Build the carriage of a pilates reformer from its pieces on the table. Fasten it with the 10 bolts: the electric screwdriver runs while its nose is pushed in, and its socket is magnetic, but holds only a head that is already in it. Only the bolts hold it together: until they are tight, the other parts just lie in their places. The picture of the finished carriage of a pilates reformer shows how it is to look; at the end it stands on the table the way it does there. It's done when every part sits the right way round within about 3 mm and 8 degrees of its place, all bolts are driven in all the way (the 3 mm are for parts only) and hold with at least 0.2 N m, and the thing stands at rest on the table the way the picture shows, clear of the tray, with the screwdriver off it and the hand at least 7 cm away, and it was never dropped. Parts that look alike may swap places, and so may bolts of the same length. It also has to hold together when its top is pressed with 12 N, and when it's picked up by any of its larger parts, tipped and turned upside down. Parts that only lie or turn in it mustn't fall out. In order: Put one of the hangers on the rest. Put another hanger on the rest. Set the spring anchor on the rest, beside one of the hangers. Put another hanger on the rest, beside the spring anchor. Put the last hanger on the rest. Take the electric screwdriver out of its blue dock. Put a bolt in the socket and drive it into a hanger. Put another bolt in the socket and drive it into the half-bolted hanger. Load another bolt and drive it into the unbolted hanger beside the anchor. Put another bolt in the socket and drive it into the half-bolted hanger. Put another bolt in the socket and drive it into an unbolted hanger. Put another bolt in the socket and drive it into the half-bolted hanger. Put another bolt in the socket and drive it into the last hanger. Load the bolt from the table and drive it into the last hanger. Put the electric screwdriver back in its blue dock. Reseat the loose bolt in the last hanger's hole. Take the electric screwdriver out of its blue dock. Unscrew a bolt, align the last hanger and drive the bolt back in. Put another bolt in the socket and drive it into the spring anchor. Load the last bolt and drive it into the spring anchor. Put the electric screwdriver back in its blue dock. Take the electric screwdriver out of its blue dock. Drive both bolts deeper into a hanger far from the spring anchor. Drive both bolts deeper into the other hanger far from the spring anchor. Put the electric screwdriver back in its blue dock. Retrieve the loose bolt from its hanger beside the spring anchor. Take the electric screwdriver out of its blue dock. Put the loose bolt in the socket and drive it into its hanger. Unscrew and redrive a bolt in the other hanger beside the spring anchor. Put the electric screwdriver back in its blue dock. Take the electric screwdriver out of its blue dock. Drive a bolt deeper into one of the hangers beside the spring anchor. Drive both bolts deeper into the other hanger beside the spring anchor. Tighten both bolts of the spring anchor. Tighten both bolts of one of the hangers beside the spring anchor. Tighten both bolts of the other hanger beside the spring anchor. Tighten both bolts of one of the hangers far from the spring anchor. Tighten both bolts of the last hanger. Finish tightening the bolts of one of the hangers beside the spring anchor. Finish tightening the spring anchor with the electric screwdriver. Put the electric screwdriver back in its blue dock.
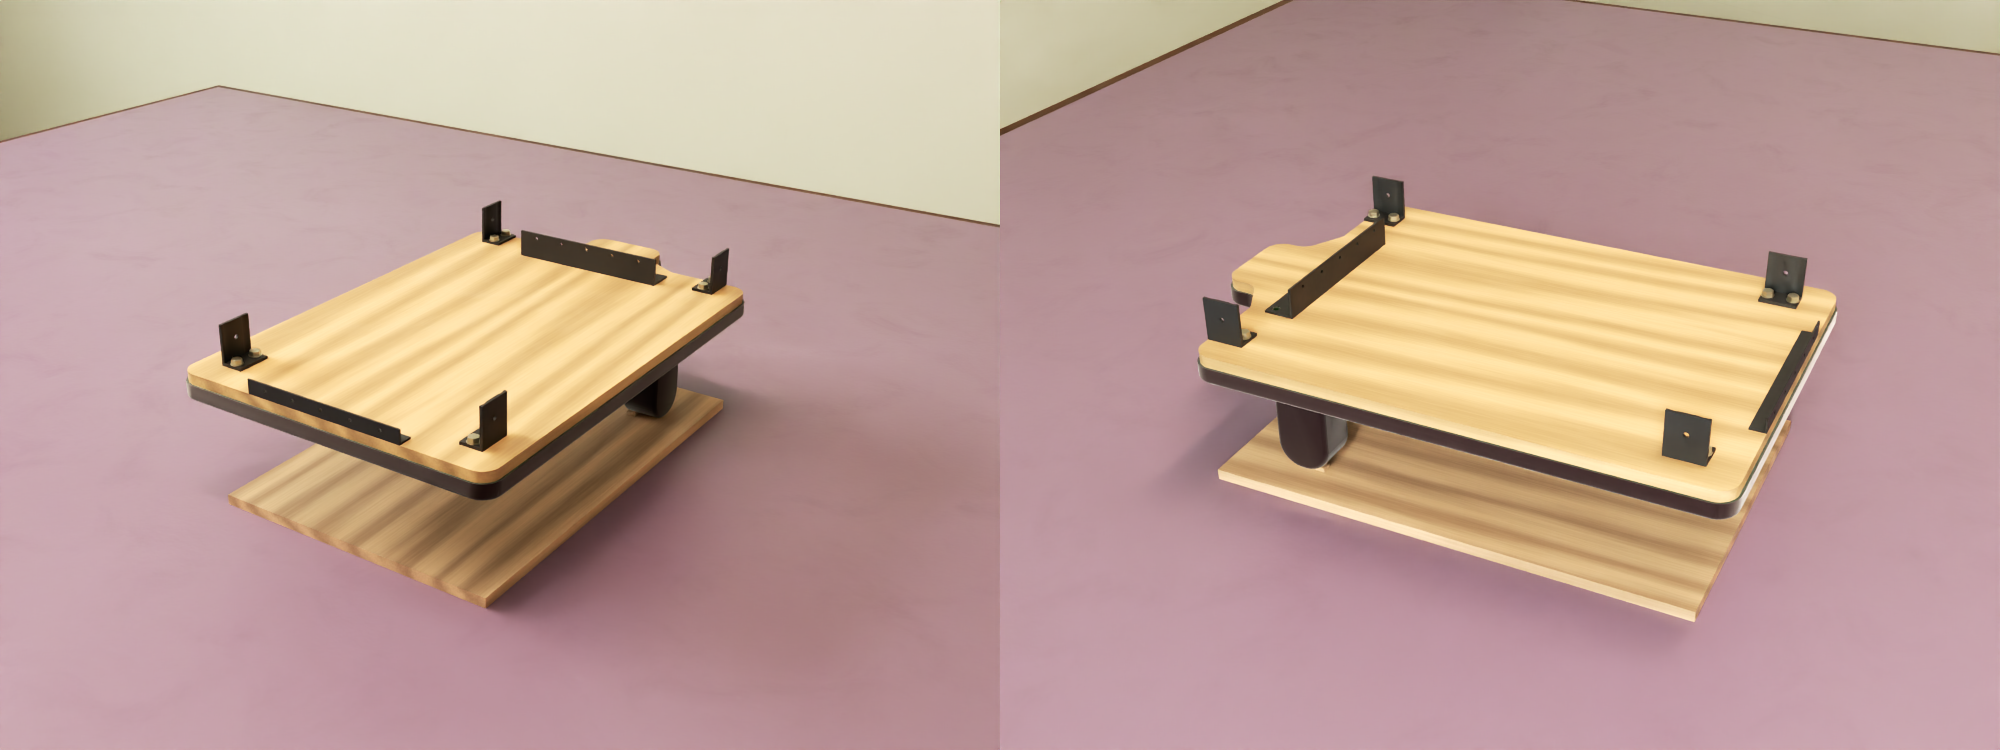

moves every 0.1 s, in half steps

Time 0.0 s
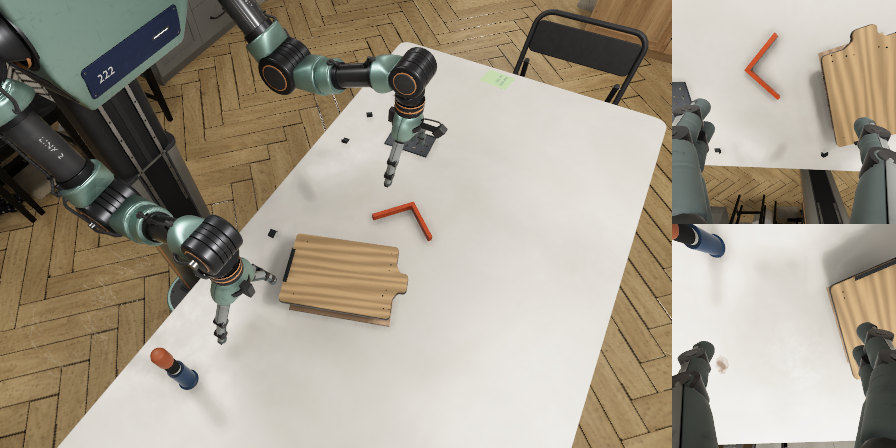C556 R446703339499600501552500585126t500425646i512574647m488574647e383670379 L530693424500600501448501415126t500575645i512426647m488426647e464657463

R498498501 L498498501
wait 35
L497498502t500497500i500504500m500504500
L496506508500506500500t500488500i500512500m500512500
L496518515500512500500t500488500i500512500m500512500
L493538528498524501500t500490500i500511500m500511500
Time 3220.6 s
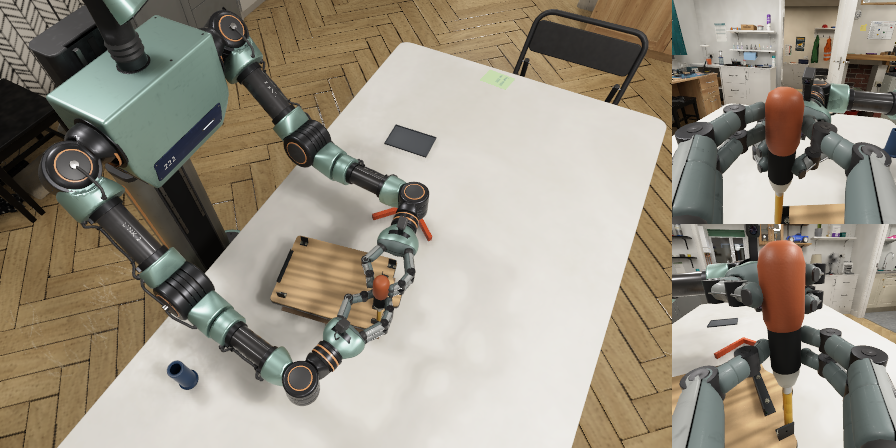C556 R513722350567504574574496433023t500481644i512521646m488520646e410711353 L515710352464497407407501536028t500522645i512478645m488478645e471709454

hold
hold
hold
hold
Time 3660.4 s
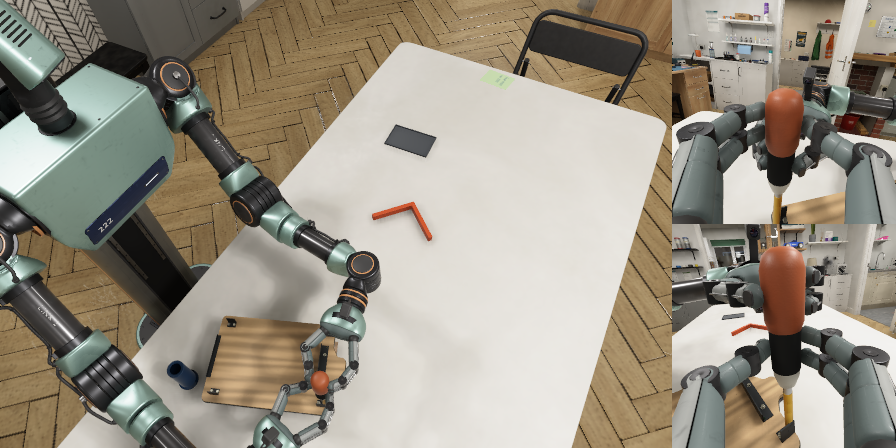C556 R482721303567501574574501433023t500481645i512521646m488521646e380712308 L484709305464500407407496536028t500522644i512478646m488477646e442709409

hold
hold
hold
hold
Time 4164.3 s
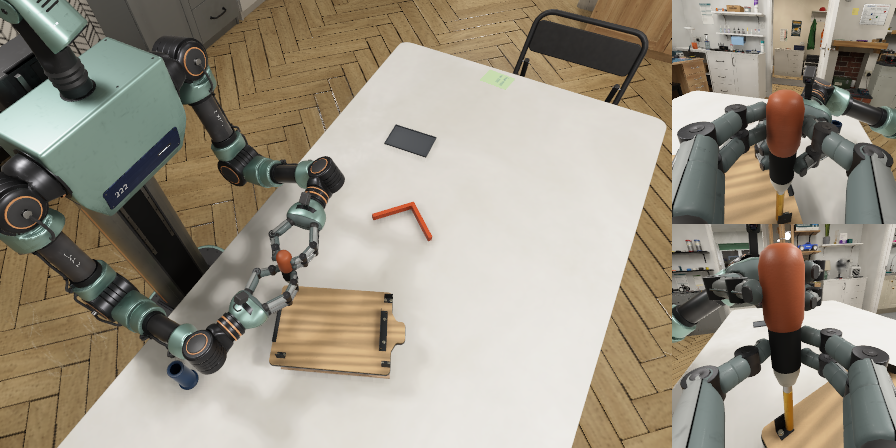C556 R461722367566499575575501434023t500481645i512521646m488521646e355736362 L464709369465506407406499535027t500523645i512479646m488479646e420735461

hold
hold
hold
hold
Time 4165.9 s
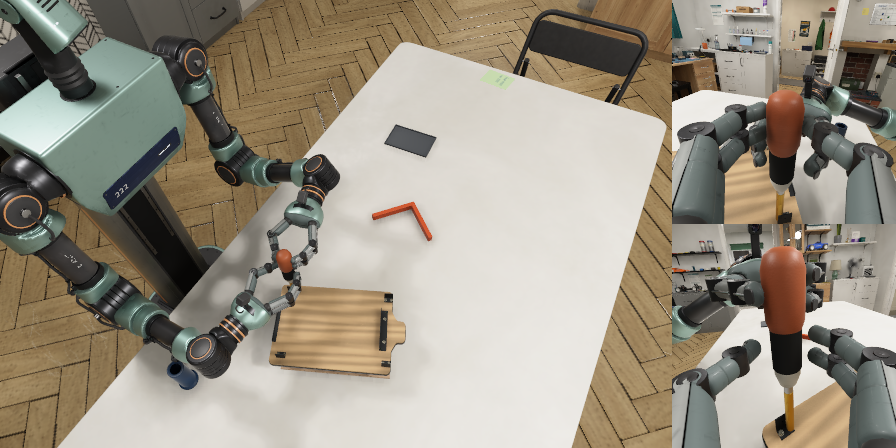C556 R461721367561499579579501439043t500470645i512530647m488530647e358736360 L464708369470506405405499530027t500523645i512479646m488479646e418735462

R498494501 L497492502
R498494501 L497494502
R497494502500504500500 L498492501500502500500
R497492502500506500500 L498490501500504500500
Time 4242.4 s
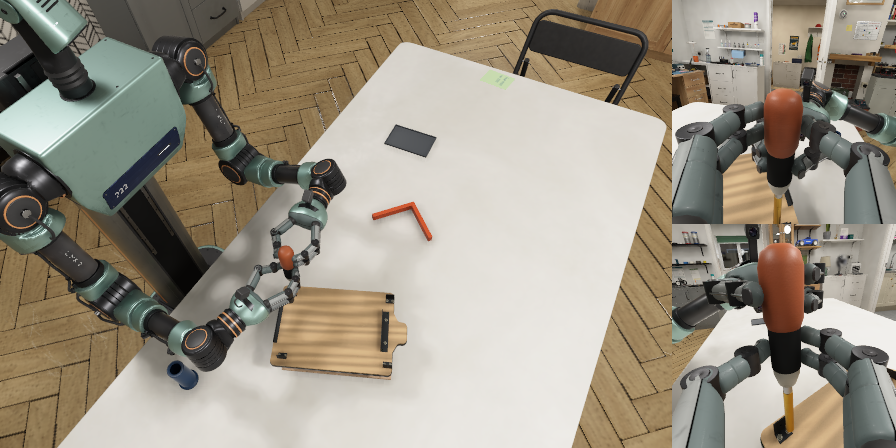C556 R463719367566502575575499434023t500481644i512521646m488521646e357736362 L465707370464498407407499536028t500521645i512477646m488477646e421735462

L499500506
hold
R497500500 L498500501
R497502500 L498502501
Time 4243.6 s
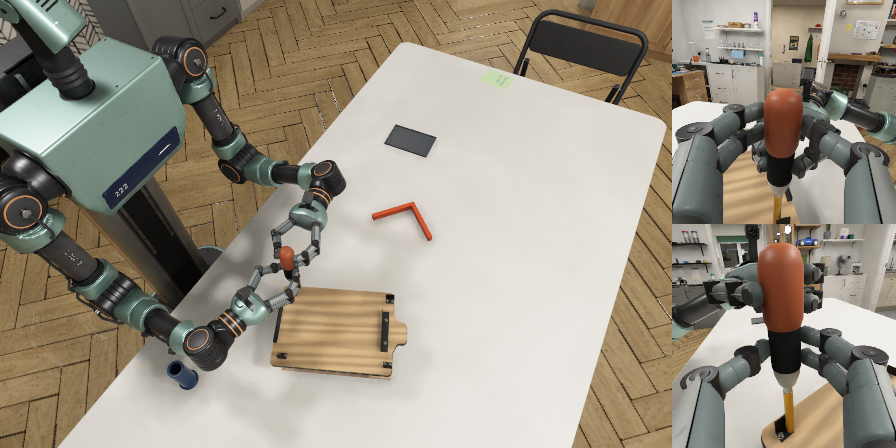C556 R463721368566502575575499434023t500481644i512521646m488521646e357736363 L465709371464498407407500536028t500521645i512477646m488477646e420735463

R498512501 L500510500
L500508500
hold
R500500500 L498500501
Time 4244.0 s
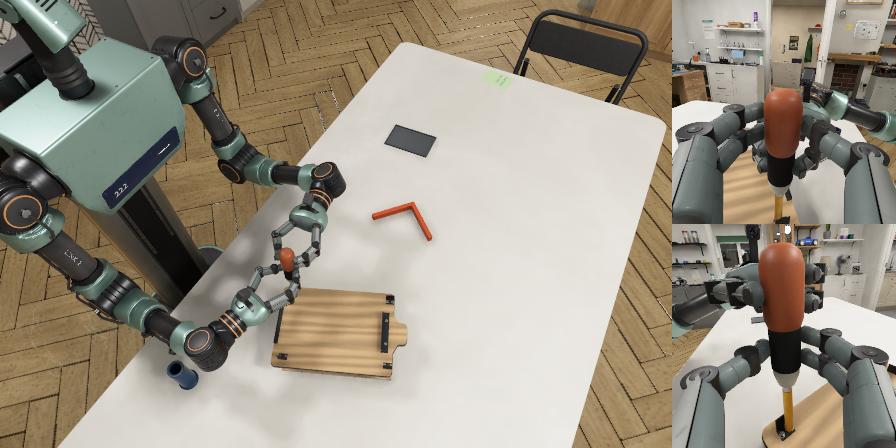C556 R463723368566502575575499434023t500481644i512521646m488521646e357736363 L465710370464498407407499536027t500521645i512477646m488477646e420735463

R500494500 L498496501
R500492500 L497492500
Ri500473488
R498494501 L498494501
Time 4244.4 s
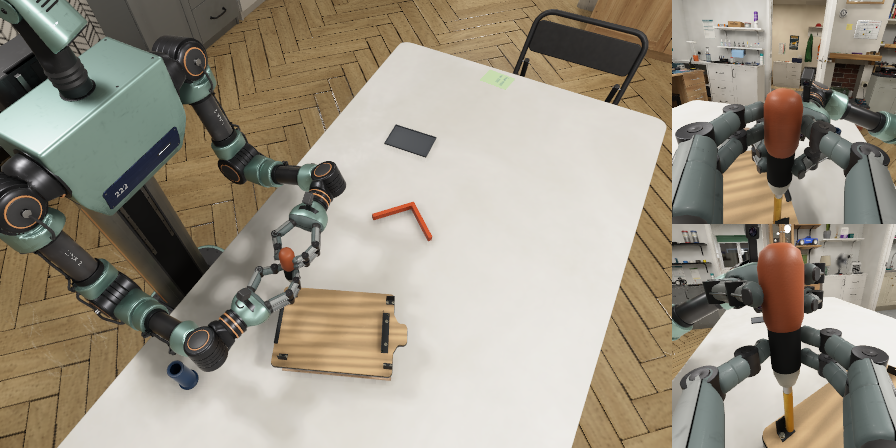C556 R463722368566502575575499434023t500481644i512521646m488521646e357736363 L465710370464498407407499536027t500521645i512477646m488477646e420735463

hold
hold
hold
hold
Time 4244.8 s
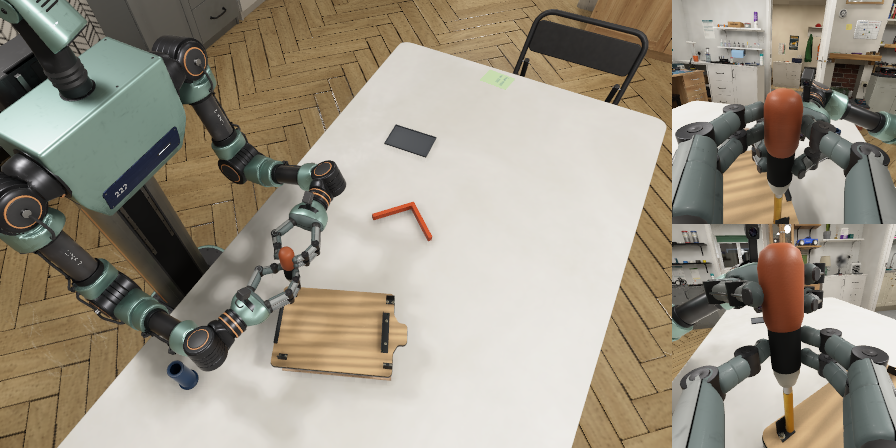C556 R463721368566502575575499434023t500481644i512521646m488521646e357736363 L465709370464498407407499536027t500521645i512477646m488477646e420735463

hold
hold
hold
Rt500523490i500479492m500479492
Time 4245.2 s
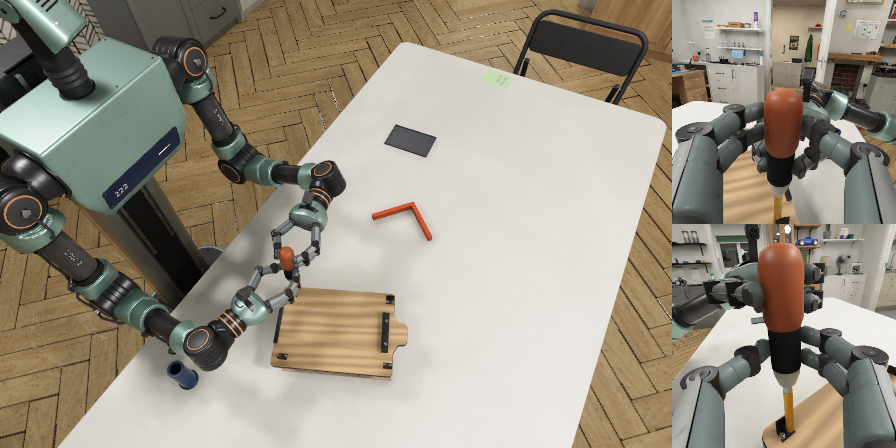C556 R463721368566502575575499434023t500481644i512521646m488521646e357736363 L465709370464498407407500536027t500521645i512477646m488477646e420735463

R500500500500494500500t500508497i500493498m500493498 L497500500500494500500
R499498498500488500500t500499500i500501500m500501500 L496498501500488500500
R500496500500488500500t500498500i500502500m500502500 L497496502500490500500
Rt500497500i500503500m500503500
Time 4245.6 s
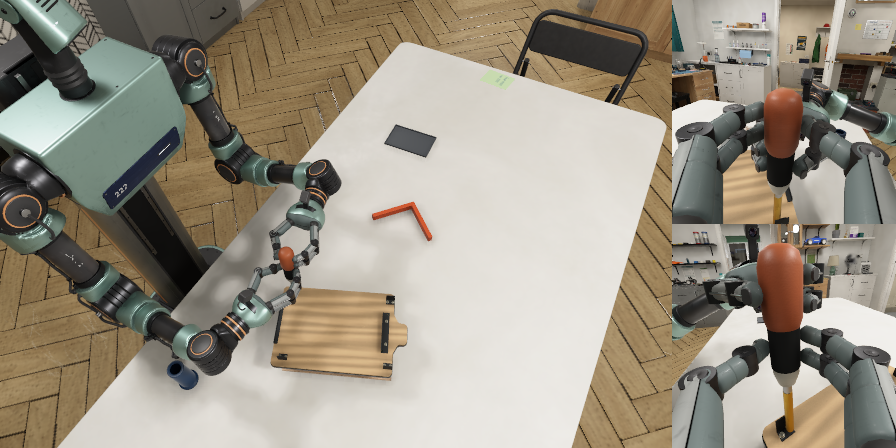C556 R463722367562502579579499438027t500479645i512522646m488523646e359735361 L465709370469498405405499531027t500521645i512477646m488477646e417736464

Rt500497500i500504500m500504500 L498494501
R498496501t500491500i500507500m500507500
L498494501
R497494500 L498494501
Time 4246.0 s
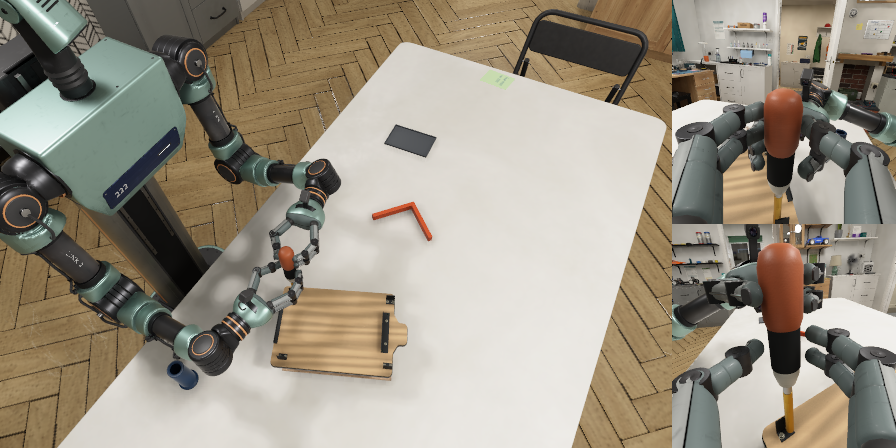C556 R463721368561502579579499439040t500471645i512528647m488528646e360735360 L465709370469498405405499531027t500521645i512477646m488477646e417736464

L498494501
R498494501 L498492501
R497494502 L498492501
R498492501 L498492501
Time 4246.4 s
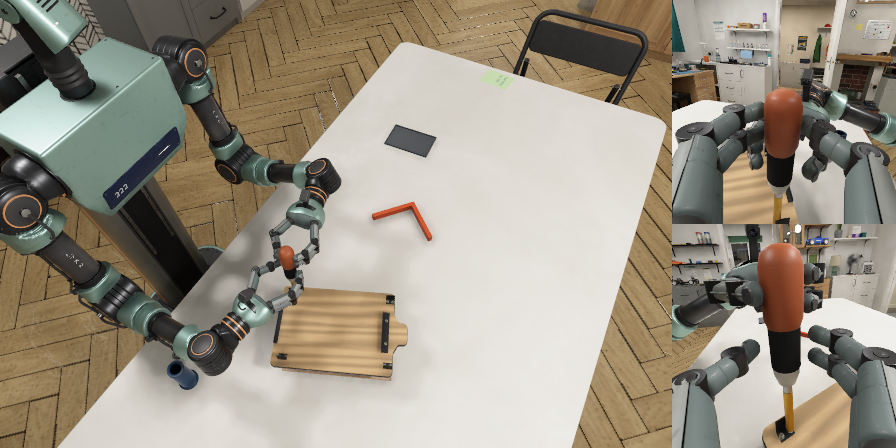C556 R463720367562502579579499438044t500469645i512530647m488530646e360735360 L465708370469498405405499531027t500521645i512477646m488477646e418736464

R498492501500504500500 L498492501500502500500
R498490501500508500500 L498490501500506500500
R497492502500508500500 L500490500500508500500
R497492502500508500500 L500490500500508500500m500528488
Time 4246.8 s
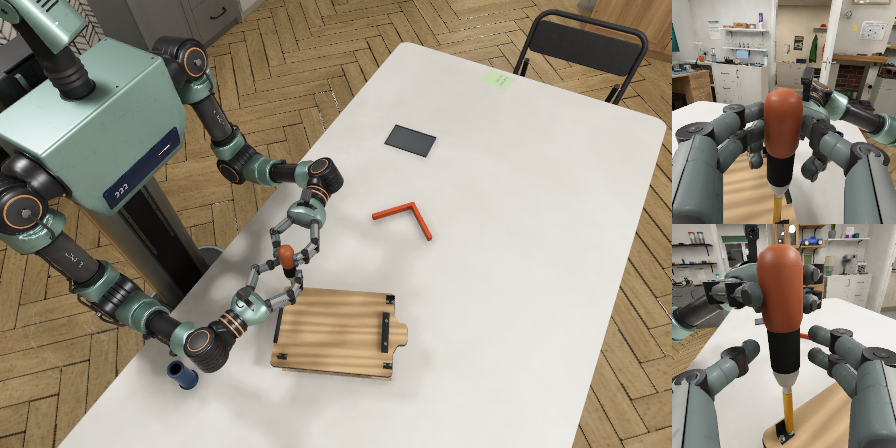C556 R463719367565502576576499435044t500469645i512530647m488530646e358736361 L465707370466498406406499534027t500521645i512477646m488477646e420735463

L498492501499506498500
hold
hold
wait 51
Rt500496500i500504500m500504500
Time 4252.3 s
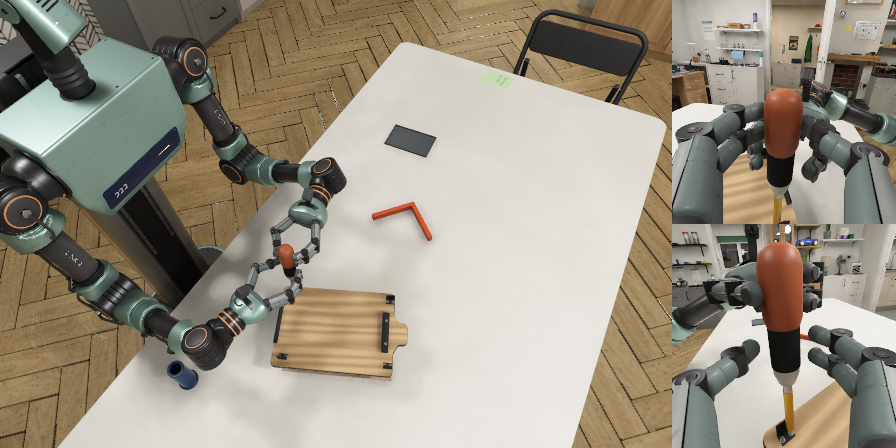C556 R463719367566502575575500434044t500469645i512530647m488530646e357736362 L465706370464498407407500536027t500521645i512477646m488477646e421735462

R498492501t500494500i500506500m500506500 L498492501
R498486501 L498486501
R496478501499502498500 L497478500502502499500
R491476502500506500500 L494474499504506499500
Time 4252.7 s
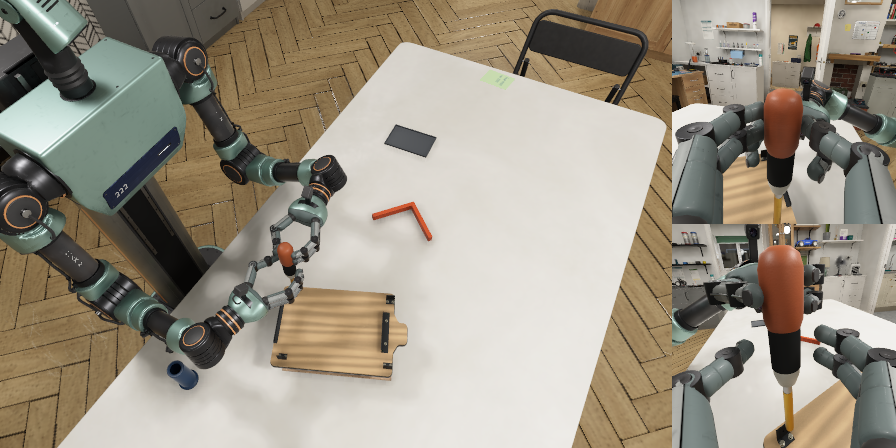C556 R463716367567502574574499433055t500463645i512535646m488535646e357736362 L465704370463499407407500537027t500521645i512477646m488477646e422734462

R486478498503510500500 L491474494504510499500
R483482497506514498500 L486478491506514498500
R482490496505516496500 L483490487506516498500i500529487
R482498496505514496500 L484498489506514498500
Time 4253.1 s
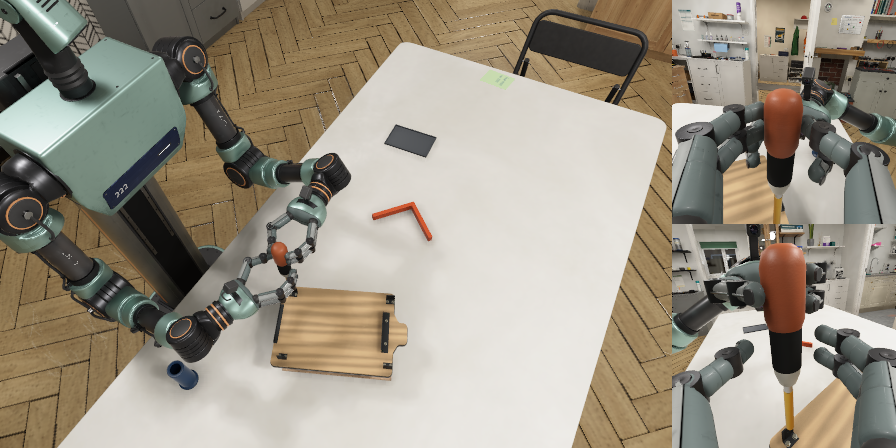C556 R460713366574500567567500426055t500463645i512536646m488536646e352737364 L462701368454503411411499546027t500521645i512477646m488477646e426732457

R488504497504508499500 L488506494503510498500
R494506499503504500500 L493504498
R498504501502502499500
hold
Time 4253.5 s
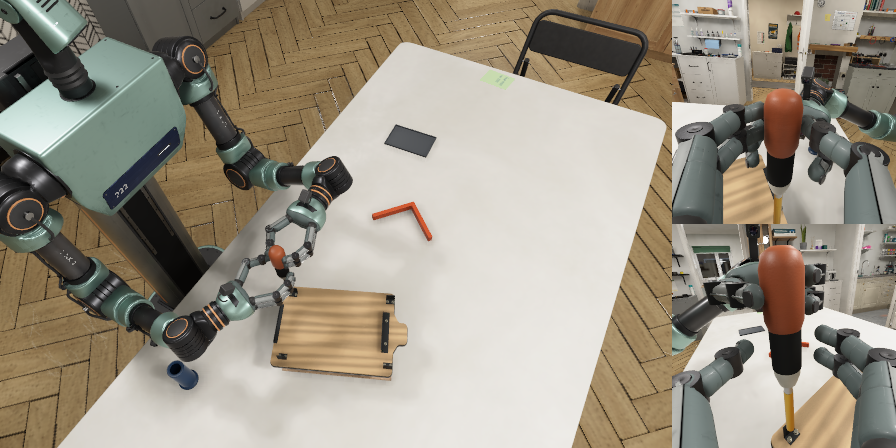C556 R459714366576498565565502424055t500463645i512536646m488536646e348738365 L461702367451504413413499549027t500521645i512477646m488477646e426732455

L497498502
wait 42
Lt500469485
hold
hold
hold
hold
Rt500500501i500499500m500499500
Rt500505500i500495500m500495500
Rt500505500
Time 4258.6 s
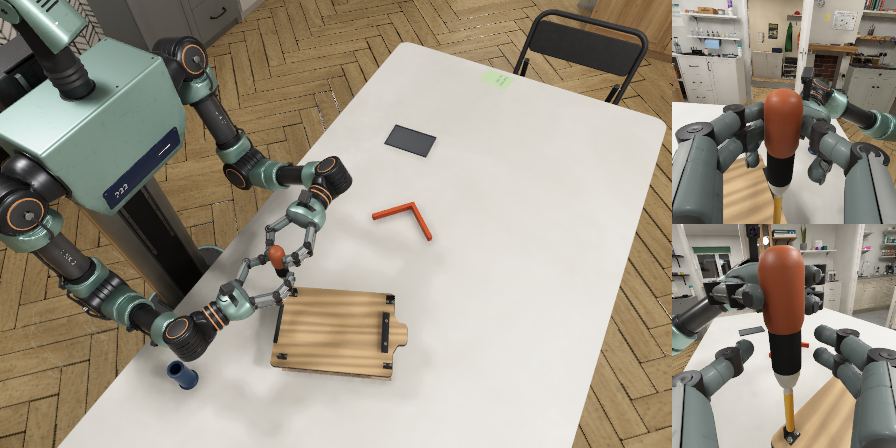C556 R459714366576498565565502424054t500464645i512535647m488535646e348738365 L461702367451504413413499549027t500521645i512477646m488477646e426732455

R500504503497500500500t500505500i500495500m500495500 L498502501
R500512503t500504500 L497510502
R500518503t500513497i500490498m500490498 L497516502
R498520501t500525492i500480495m500481495 L497518502
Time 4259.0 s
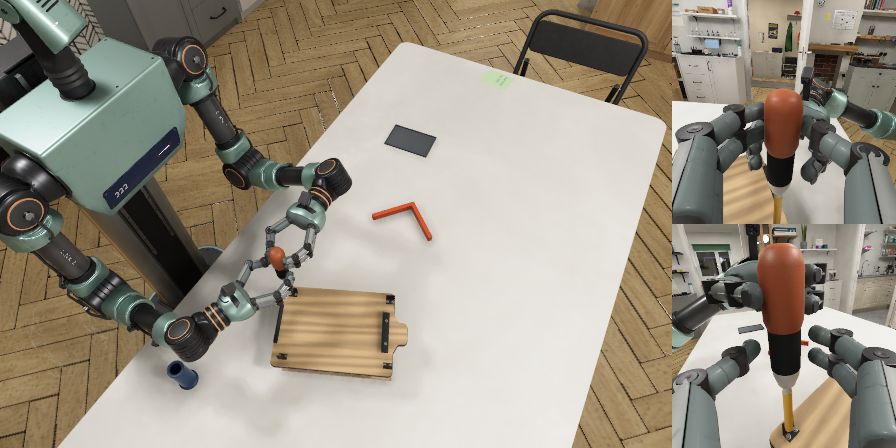C556 R459717366576498565565501424040t500472645i512529646m488529646e348738366 L461704368451504413413499549027t500521645i512477646m488477646e425732455

R498514501t500533485i500473491m500473491 L497514502
R498506501t500527487i500477492m500477492 L498508501
Rt500527487i500477492m500477492
hold
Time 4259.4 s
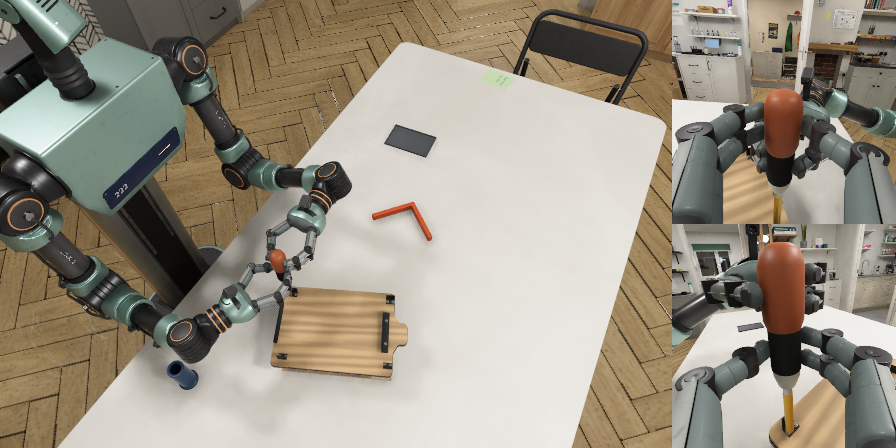C556 R459719366576498565565501424023t500481642i512521645m488521645e348738366 L461707367451504413413499549028t500521645i512477646m488477646e425732456

Li500528488
Ri500477491 L497498502
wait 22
Rm500477491
hold
hold
hold
hold
hold
hold
hold
hold
hold
hold
Rt500526488
hold
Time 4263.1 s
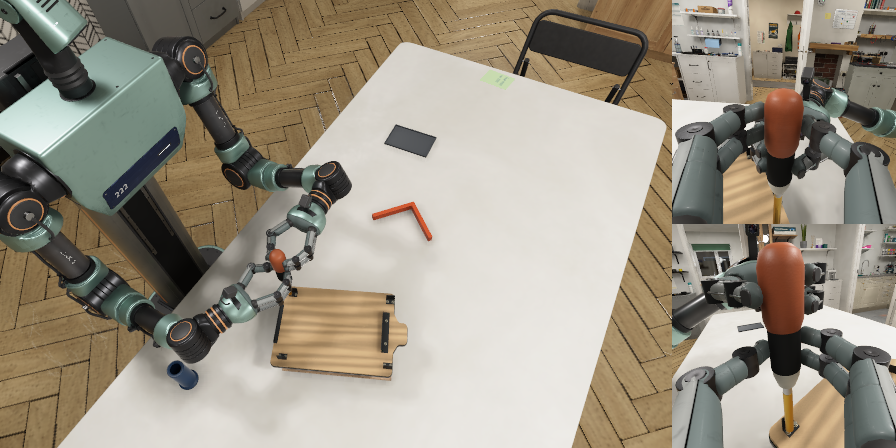C556 R459719366576498565565501424023t500481643i512520645m488520645e348738366 L461707368452504413413499548028t500522645i512477646m488477646e425732456

hold
Rt500527487
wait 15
R498498504 L498498504
R499500506 L496498505
L496500505
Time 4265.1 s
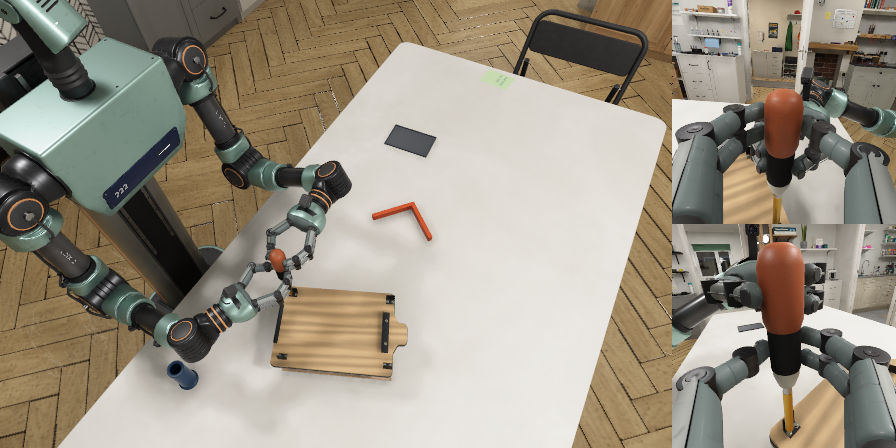C556 R459719367576498565565501424023t500481643i512520645m488520645e348738367 L461707368452504413413499548027t500521645i512477646m488477646e425732456

R497502502 L498500504
R498502501 L498502501
R498502501 L498502501
R498502501 L498502501
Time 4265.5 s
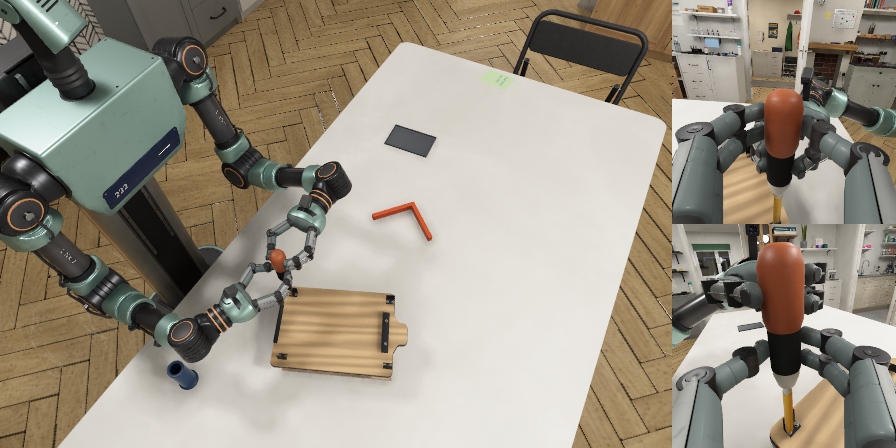C556 R459720367576498565565501424023t500481643i512520645m488520645e348738367 L461708368451504413413499549028t500522645i512477646m488477646e424733457

R498502501 L497502502
R498502501 L496502501
R498502501 L498502501
R497502500 L498502501
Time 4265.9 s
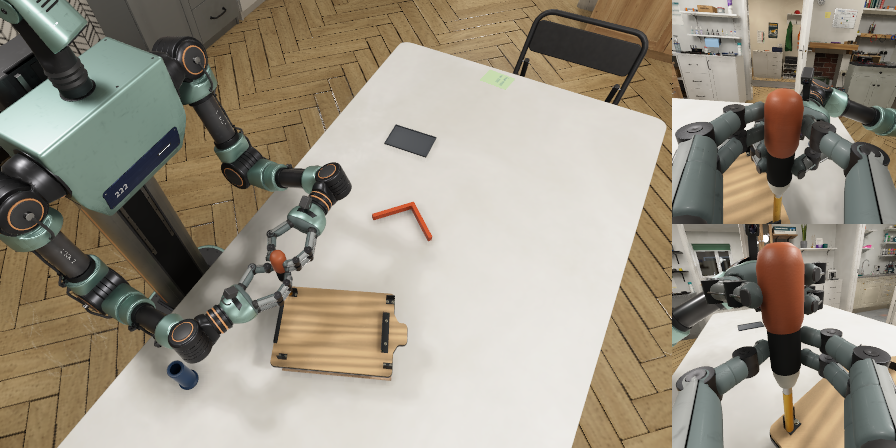C556 R459721367576498565565501424023t500481643i512520645m488520645e347738367 L461709368451504413413499549028t500522645i512477646m488477646e424733457

R498504501 L498502501
R498506501 L498504501
R498510501 L498508501
R498512501 L498510501503500500500
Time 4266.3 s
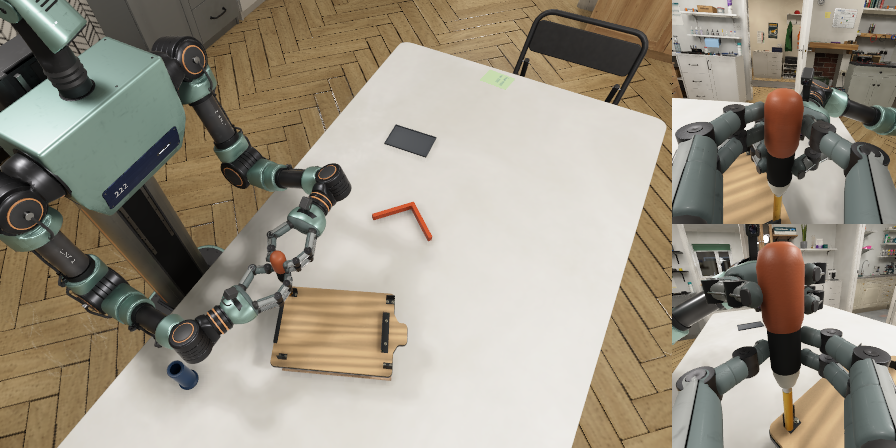C556 R459722367576498565565500424023t500481643i512520645m488520645e347738367 L461709368451504413413499549028t500522645i512477646m488477646e424733457

R498512501 L498510501
hold
R500502500500502500500t500526488i500476490 L498500501t500467484i500527489
R500496500m500476489 L498494501t500467483
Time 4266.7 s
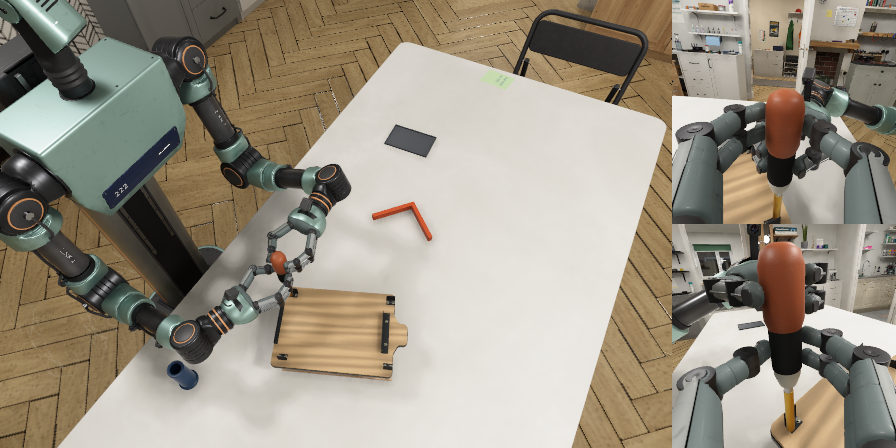C556 R459723367576498565565500424023t500482643i512521646m488521646e347738368 L461710368452505412412499548028t500522646i512478645m488478646e424733457

R500494500m500475489 L497492502500502500500i500526490m500526490
R498494501m500476490 L497492502m500527489
R498494501 Li500527489
Lt500468484
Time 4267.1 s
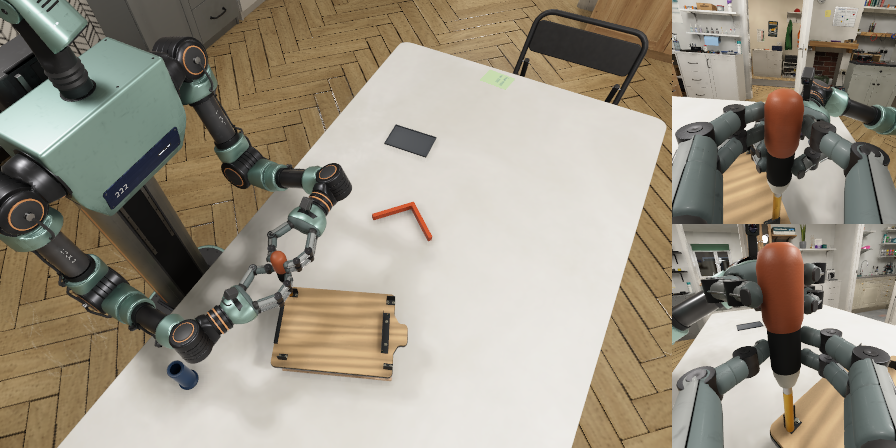C556 R459722367576498565565500424023t500481643i512520645m488520645e347738368 L461710368451505413413499549028t500522645i512477646m488477646e424733457

hold
hold
R497498500
hold
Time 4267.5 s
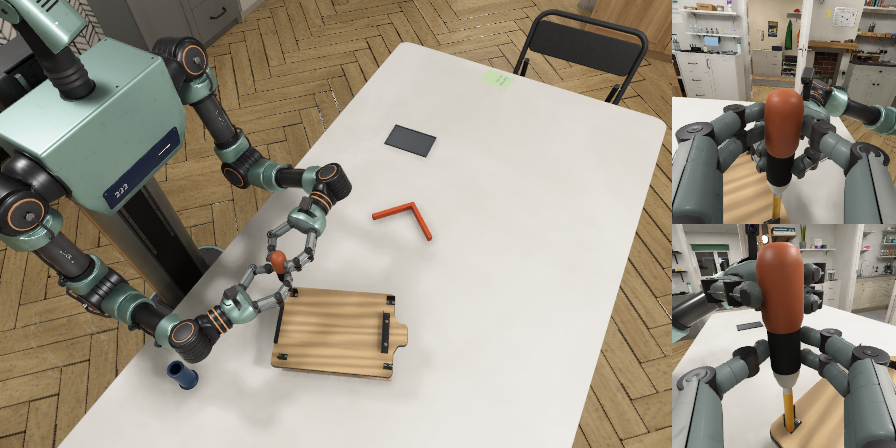C556 R459722367576498565565500424023t500481643i512520645m488520645e347738368 L461709368451505413413499549028t500522645i512477646m488477646e424733457

Rt500527487i500477490
hold
Rt500526488i500478491m500478491
R498498501500496500500t500513495i500489496m500489496 L498496501500496500500
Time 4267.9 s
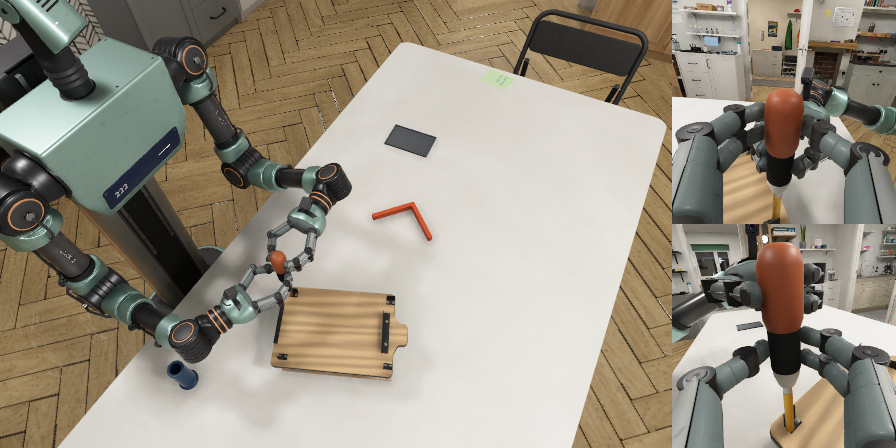C556 R459722367576498565565500424023t500481643i512520646m488521645e347738368 L461709368451505413413499549028t500522645i512477646m488477646e424733457

R498496501500488500500t500499500i500500501m500500501 L497496502500490500500
R498494501500488500500t500498500i500501500m500501500 L497496502500488500500
Rt500497500i500502500m500502500 L496494501
R498494501t500497500i500503500m500503500
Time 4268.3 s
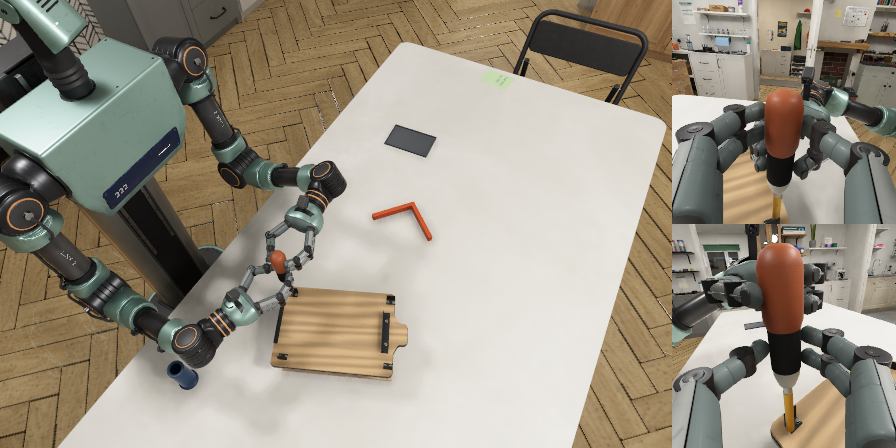C556 R459721367572498569569501428028t500478643i512523646m488523646e349738365 L461709368457505410410499543028t500522645i512477646m488477646e421734458

Rt500494501i500507500m500506500 L498494501
Rt500494501m500506500 L498494501
R500496503t500494501 L498492501
R500494503t500496501
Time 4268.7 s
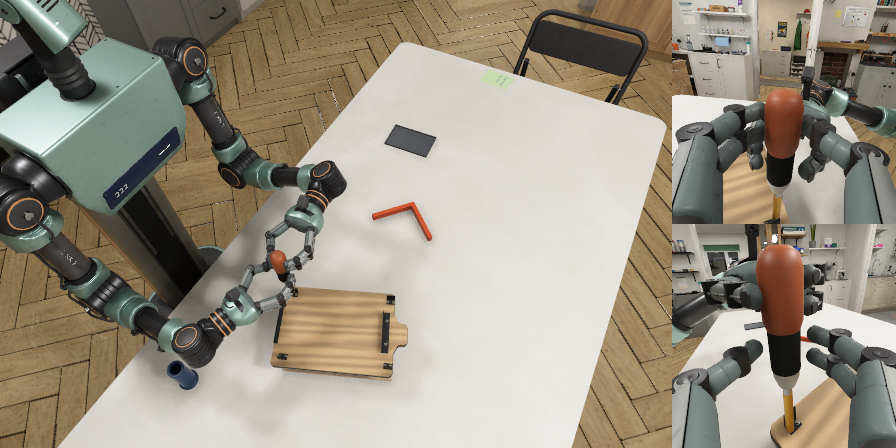C556 R459721367572498569569501428041t500471645i512529646m488529646e349738365 L461709368457505410410499543028t500522645i512477646m488477646e421734458

R498492501m500501501 L497492502
L497494502
R498496501 L498494501
R498494501500502500500 L498492501500502500500
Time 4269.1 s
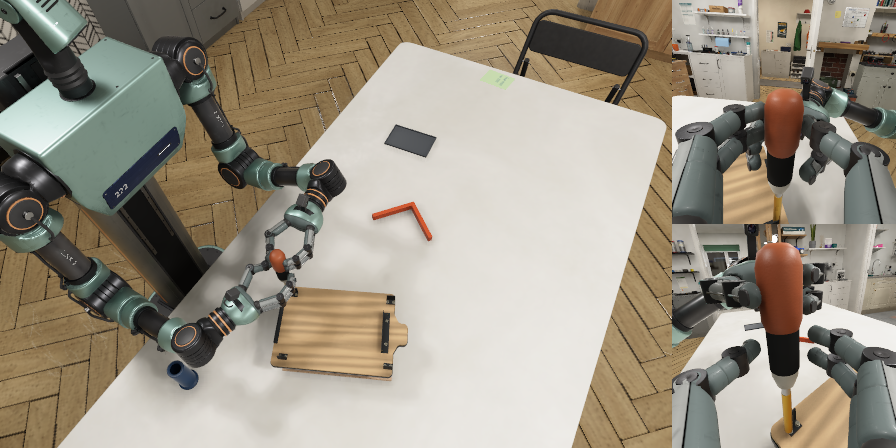C556 R459720367572498569569501428043t500470645i512529646m488530647e349738365 L461708368457505410410499543028t500522645i512477646m488477646e421734458

R498492501500504500500 L498492501500506500500
R497492502500508500500 L500492503500508500500
R497492502500508500500 L501492502500508500500
R497494502500506500500 L500492500500506500500
